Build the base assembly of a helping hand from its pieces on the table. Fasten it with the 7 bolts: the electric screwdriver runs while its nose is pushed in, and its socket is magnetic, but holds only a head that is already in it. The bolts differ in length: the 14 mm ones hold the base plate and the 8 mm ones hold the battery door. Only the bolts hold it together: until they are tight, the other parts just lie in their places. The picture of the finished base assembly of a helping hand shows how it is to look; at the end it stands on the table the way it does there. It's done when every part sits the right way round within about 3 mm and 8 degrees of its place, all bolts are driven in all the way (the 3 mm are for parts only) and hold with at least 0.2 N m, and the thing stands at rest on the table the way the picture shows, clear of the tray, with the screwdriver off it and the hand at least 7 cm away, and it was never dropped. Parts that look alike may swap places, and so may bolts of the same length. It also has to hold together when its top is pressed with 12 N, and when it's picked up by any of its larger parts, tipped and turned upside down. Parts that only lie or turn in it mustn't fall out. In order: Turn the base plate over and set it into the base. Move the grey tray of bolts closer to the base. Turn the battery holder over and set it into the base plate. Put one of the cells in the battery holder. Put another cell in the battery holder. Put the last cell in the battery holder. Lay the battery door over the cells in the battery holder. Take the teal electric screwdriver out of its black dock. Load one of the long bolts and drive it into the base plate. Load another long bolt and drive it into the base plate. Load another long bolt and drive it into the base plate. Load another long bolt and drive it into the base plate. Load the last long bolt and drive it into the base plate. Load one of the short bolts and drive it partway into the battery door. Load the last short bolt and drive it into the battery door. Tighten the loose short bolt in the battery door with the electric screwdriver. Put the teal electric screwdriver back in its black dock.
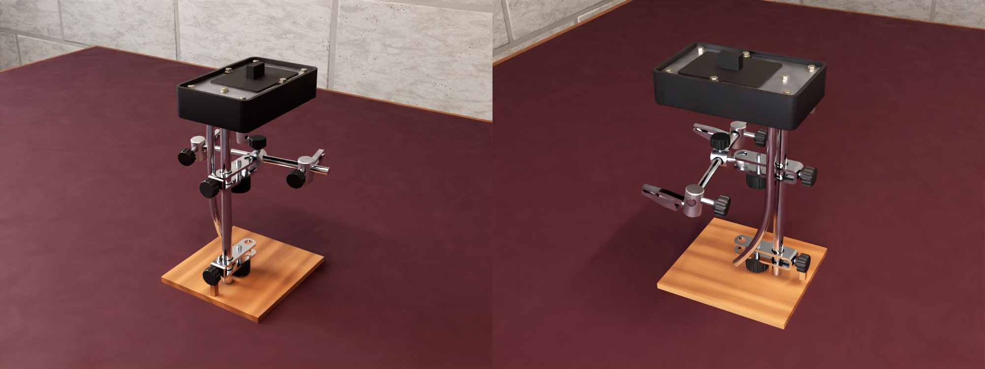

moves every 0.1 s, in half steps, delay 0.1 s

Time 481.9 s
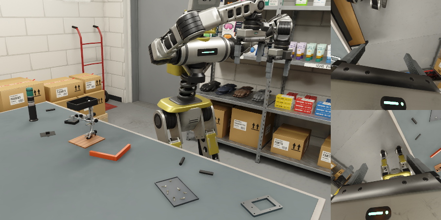C519 R585546536500600500414500450110e522510505 L632568574500600500586500551110e655510642

R506500504500498500500 L503500510500498500500
hold
hold
hold
hold
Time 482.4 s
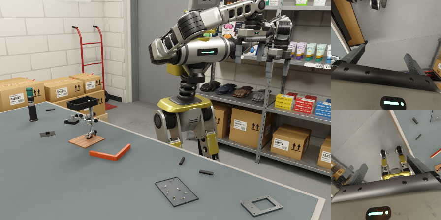C519 R586545537500600500414500449110e524510506 L632568576500600500586500551110e655512644

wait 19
B494500500
B480500500
B466500500
B461500500
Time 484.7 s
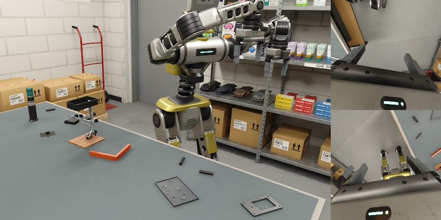C519 R584546541500600500414500449110e522510509 L630568580500600501586500551110e653512647

B467500500
B482500500
hold
hold
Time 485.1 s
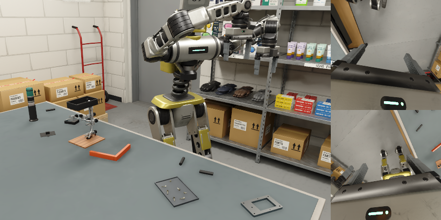C519 R577545552500600500414500449110e515510520 L623568591500600500586500551110e646512659

hold
hold
hold
hold
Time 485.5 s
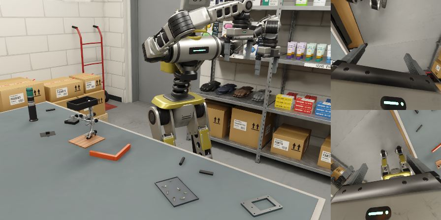C519 R578545551500600500414500449110e515510520 L624568590500600500586500551110e647512658

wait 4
B501500500
B509500500
B523500499
B535500499
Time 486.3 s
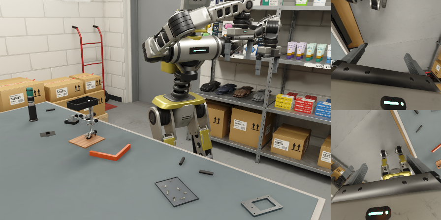C519 R578545549500600500414500449110e516510519 L625568589500600500586500551110e647512657

L502502492 B537500499
B528500499
R496498504
B500500496
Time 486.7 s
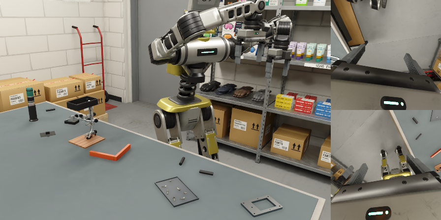C519 R586546536500600500414500449110e523510507 L632568575500600501586500551110e655512645

R494498502500502500500 L496498500500502500500 B497500492
R492500496 L496500492500504500500 B499500489
R496502492500502500500 B500500492
R500500498 L500500500500500500500
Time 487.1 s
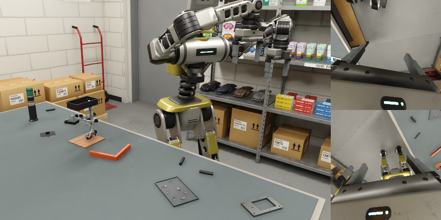C519 R582546536500600500412500452110e520510507 L630568573500600501588500548110e655511641

R506498506500498500500 L502500510500498500500
R508500506 L504500510500496500500
R506502502500498500500 L504500504
hold
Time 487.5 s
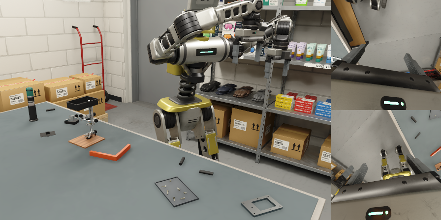C519 R583546536500600500413500452110e520510507 L631568574500600500587500549110e655511641

hold
hold
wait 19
B496500500
B483500500
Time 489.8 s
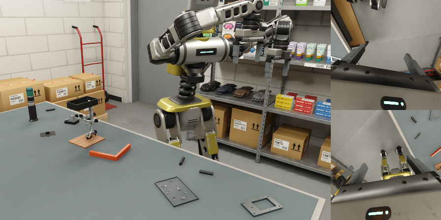C519 R583546536500600500413500451110e520510507 L631568574500600501587500549110e656512642

B469500500
B462500500
B467500500
B482500500
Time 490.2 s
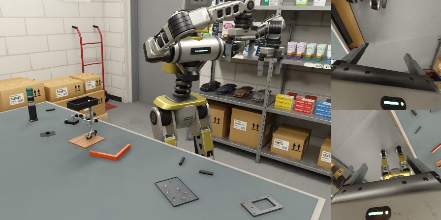C519 R577545548500600500413500451110e515510516 L624568586500600500587500549110e650512651

hold
hold
hold
hold
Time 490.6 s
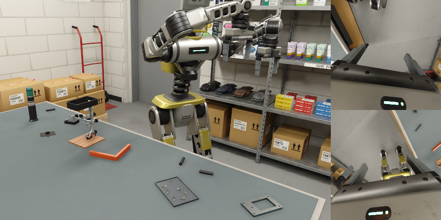C519 R576546549500600500413500451110e513510520 L624568587500600501587500549110e648512655

hold
hold
hold
hold
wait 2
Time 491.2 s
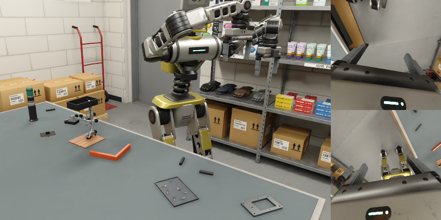C519 R576546550500600500413500451110e513510520 L623568587500600501587500549110e648512655

B501500500
B509500502
R502500502 L502500502 B522500505
R508502500500498500500 L504502502500498500500 B534500508
L506502502 B536500508
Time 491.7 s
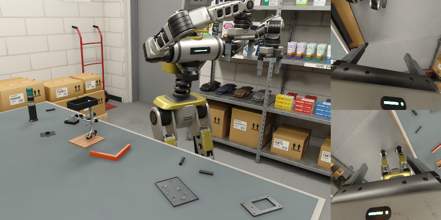C519 R579545546500600500413500450110e515510517 L626568584500600500587500550110e650512652

B527500506
R496498502 L498498502 B511500501
R492498502500502500500 L494498498500502500500 B500500496
R488498497500504500500 L492498492500504500500 B497500491
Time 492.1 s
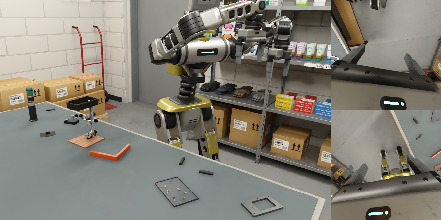C519 R586546537500600500414500449110e523510507 L632568576500600501586500552110e655513645

R488500493500504500500 L495500486500504500500 B499500488
R492502492 L497502486 B500500487
R498500496500502500500 L498500494500502500500 B500500490
R502498502500500500500 L500500504500500500500
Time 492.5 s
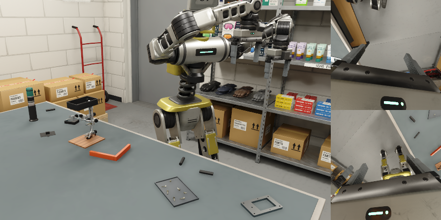C519 R581546535500600500411500454110e518510507 L630568571500600501588500547110e655510639

R506498504500498500500 L504500510500498500500
R508500504500496500500 L506500510500496500500
R506500504 L504500506
L500500504
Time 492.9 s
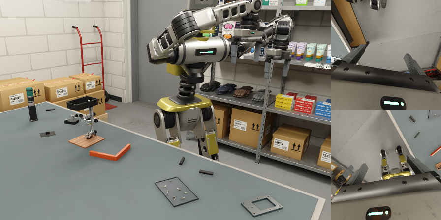C519 R582546536500600500412500453110e518510508 L630568573500600501588500548110e656511640

hold
L500500500
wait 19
B499500500
B490500500
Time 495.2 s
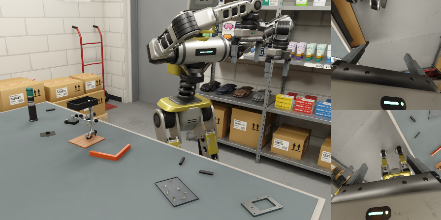C519 R582546536500600500412500453110e518510508 L630568573500600501588500548110e656511640

B476500500
B465500500
B465500500
B476500500
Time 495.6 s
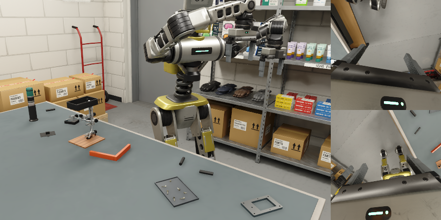C519 R577545546500600500412500453110e514510515 L625568583500600501588500548110e652511647

hold
hold
hold
hold
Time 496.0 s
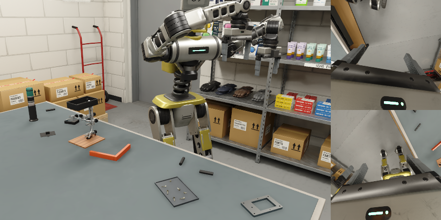C519 R575546549500600500412500453110e511510521 L623568586500600501588500548110e649511653

hold
hold
hold
hold
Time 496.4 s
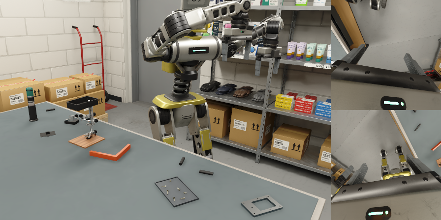C519 R575545549500600500412500453110e512510520 L623568586500600501588500548110e649511653

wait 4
B502500499
L500500498 B504500498
R498500498 B506500497
L500500496 B507500497
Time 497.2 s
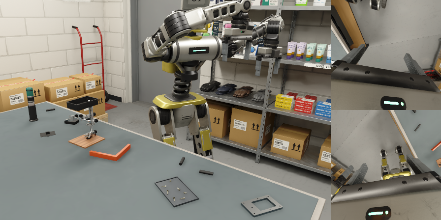C519 R575545548500600500412500453110e512510520 L624568584500600501588500547110e649511652

R498500498 L498500498 B508500496
R498500498500502500500 L498500498500502500500 B509500496
B510500495
L500500498 B510500495
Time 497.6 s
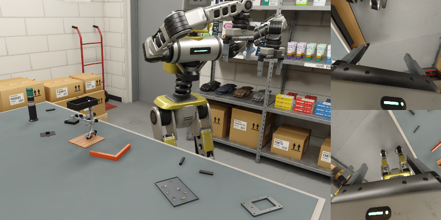C519 R576545544500600500411500455110e512510517 L625568580500600501589500546110e651511647

B510500495
B510500495
B509500496
B507500496
